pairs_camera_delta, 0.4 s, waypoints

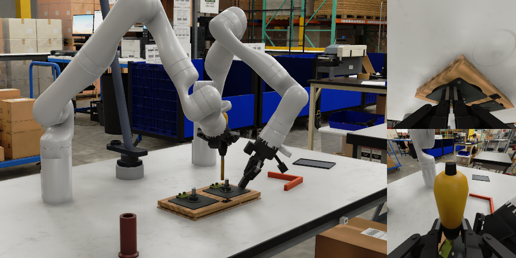R 91 36 1670, 22 33 92, 97 5 -25, 30. L 162 165 1680, -50 85 15, 0 17 -98, 4. Camera 1275, 1 -98 -18

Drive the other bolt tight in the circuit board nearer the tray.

R: position x=-6 y=+3 z=+14 rotation rx=-5.0 ry=+0.3 rz=-2.8 grip=-30 | L: position x=+0 y=+7 z=+3 rotation rx=+0.4 ry=+0.0 rz=-0.2 grip=+1
